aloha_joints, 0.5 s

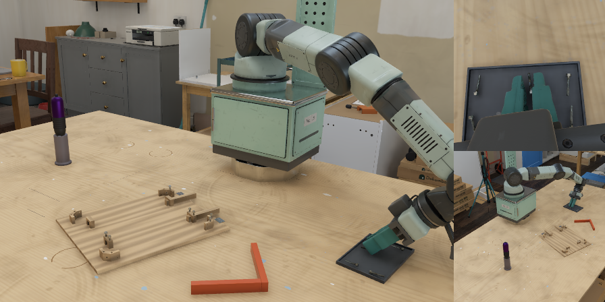R joints -56 89 27 44 138 -95 -9, 264 405 21, 1 -67 -74, -100 -1 0, 12. Camera 1094 614 485, -78 -53 -33, -57 82 2
[-0.980, 1.546, 0.475, 0.762, 2.408, -1.655, -0.155, 0.13]

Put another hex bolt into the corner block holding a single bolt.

[-0.981, 1.550, 0.475, 0.755, 2.408, -1.656, -0.156, 0.00]
